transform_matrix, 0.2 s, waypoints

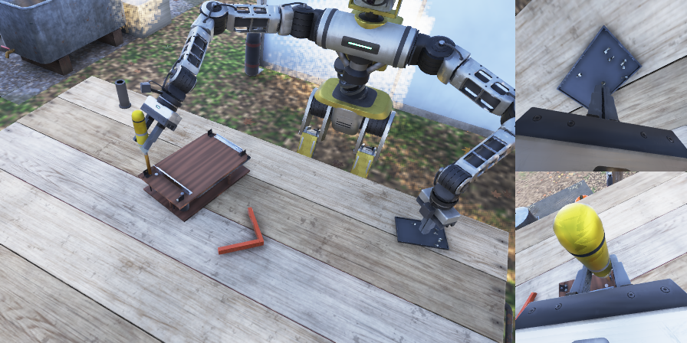R 654 -443 209, 74 -22 -64, -29 -96 0, 33. L 418 367 43, 0 0 -100, 70 71 0, 2. Base. Camera 1273 182 921, -66 -28 -70, -44 90 6
right matrix: 0.612 -0.290 0.736 0.654 -0.189 -0.957 -0.220 -0.443 0.768 -0.004 -0.641 0.209; gripper: 0.033
left matrix: -0.713 0.701 0.000 0.418 0.701 0.713 0.001 0.367 0.001 0.000 -1.000 0.043; gripper: 0.002
base: 0.000 0.000 0.000

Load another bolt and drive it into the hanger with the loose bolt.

right matrix: 0.610 -0.290 0.738 0.654 -0.187 -0.957 -0.222 -0.443 0.770 -0.003 -0.638 0.214; gripper: 0.024
left matrix: -0.713 0.701 0.001 0.418 0.701 0.713 0.000 0.367 0.000 0.001 -1.000 0.043; gripper: 0.000
